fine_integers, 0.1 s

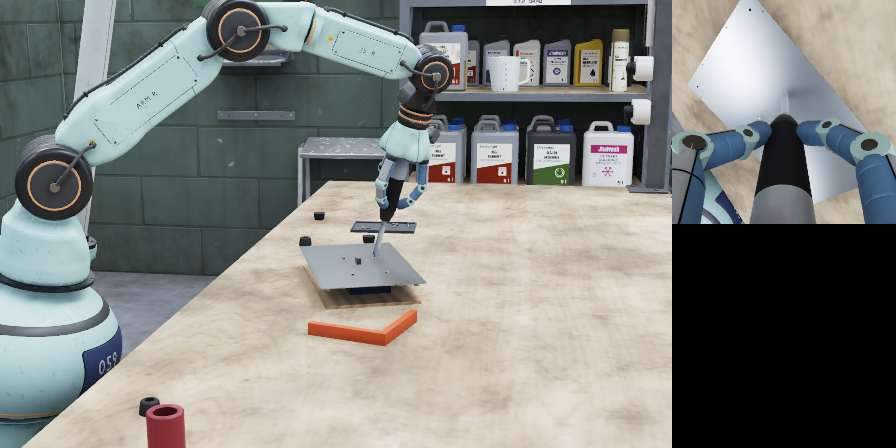R 466 313 918, -28 14 -95, 53 -80 -28, 24, tips 0 -19 146, 17 10 146, -18 11 146. Base. Camera 685 -1395 1244, -18 96 -21, 98 18 -1
46581,31281,91816,-27660,-8687,3328,2358,0,-1940,14569,1653,976,14552,-1789,1054,14571,0,0,0

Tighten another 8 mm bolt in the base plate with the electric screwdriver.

46482,31267,91616,-27660,-8687,3328,881,-200,757,12971,-1194,-668,12513,1620,-1347,11663,-4,9,0
